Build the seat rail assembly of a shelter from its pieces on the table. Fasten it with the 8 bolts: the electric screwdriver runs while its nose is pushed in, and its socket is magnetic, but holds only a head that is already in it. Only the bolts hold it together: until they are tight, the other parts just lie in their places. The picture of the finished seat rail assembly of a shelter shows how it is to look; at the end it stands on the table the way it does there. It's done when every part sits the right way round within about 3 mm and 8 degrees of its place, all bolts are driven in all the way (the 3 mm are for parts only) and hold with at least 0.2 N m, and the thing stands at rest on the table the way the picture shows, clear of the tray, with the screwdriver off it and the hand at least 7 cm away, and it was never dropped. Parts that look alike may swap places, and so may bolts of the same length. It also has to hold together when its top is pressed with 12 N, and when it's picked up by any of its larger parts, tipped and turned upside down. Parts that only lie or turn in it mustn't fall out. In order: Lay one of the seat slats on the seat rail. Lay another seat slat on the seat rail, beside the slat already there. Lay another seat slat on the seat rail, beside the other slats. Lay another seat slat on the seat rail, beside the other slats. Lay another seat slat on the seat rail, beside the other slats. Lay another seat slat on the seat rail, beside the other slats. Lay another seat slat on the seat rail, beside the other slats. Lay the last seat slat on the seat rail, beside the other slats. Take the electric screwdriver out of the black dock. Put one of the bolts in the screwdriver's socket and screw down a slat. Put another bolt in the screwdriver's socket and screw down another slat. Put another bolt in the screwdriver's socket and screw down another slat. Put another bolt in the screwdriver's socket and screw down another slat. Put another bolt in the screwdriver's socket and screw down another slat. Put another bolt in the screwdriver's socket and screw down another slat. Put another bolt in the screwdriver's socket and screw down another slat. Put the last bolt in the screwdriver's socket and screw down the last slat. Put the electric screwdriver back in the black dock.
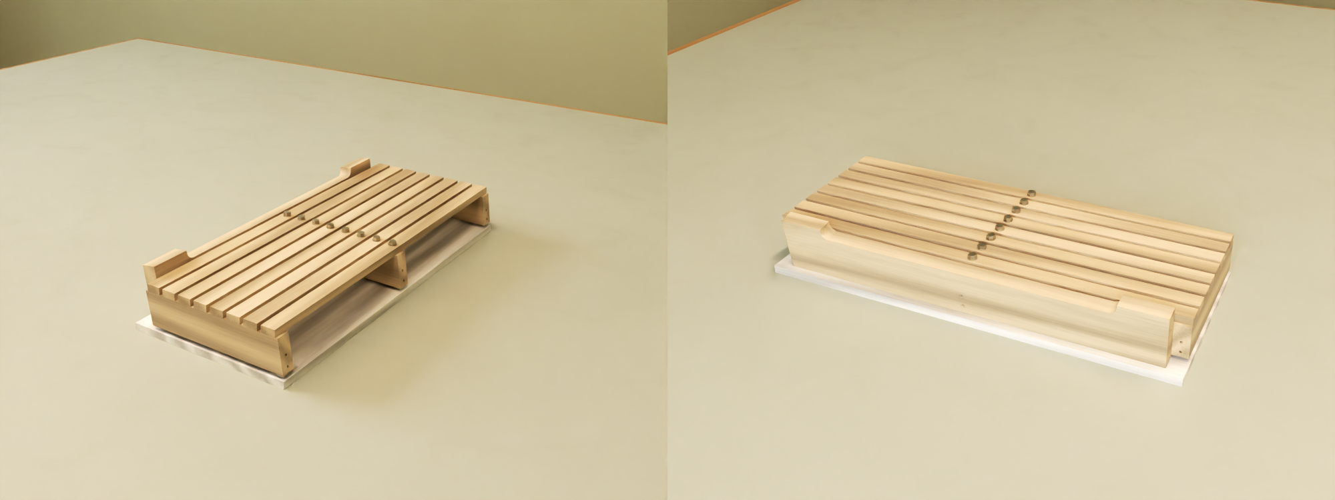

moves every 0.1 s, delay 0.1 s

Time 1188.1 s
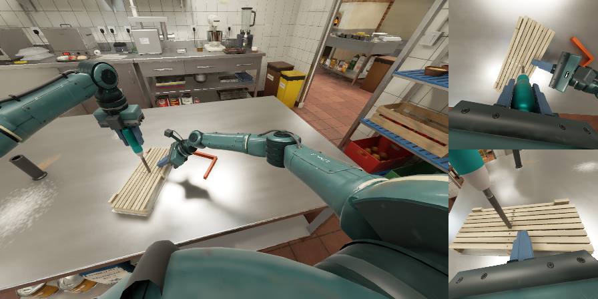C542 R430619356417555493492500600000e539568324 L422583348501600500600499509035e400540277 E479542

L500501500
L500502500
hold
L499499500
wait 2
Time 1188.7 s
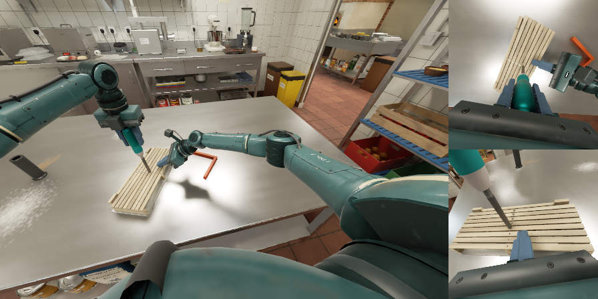C542 R430619356417555493492500600000e539568324 L422583348501600500600499509035e400540277 E479542

L500499500
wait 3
L500500500500500501500
hold
hold
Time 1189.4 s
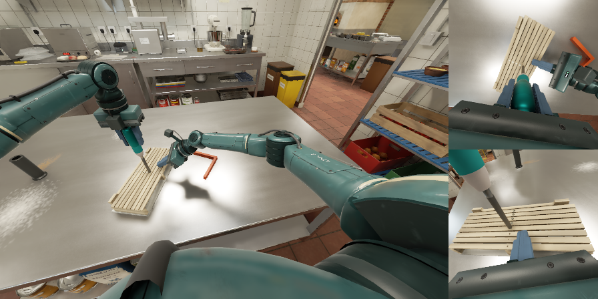C542 R430619356417555493492500600000e539568324 L423583348500600500600500509035e400540277 E479542

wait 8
L499500500
hold
hold
hold
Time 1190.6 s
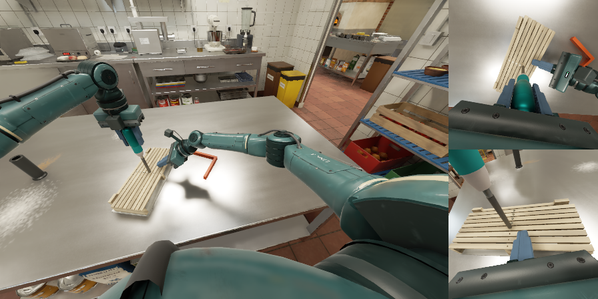C542 R430619356417555493492500600000e539568324 L422583348501600500600499509035e400540277 E479542

hold
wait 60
L500502500
R500501500 L500503500
L499505500
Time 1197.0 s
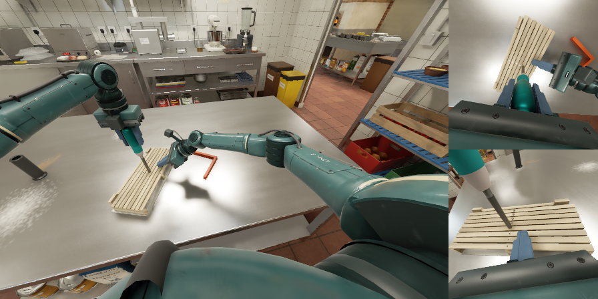C542 R430619356417555493492500600000e539568324 L422583348501600500600499509035e400540277 E479542

R500502500 L499506500
L499506500
R500502500
L499506501
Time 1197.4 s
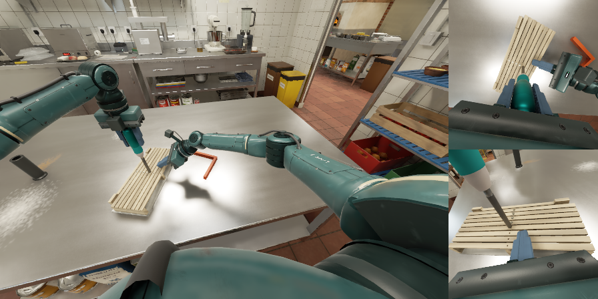C542 R430619356417555493492500600000e539569324 L422584348501600500600499509035e400540277 E479542

hold
R499501501
hold
R500502500
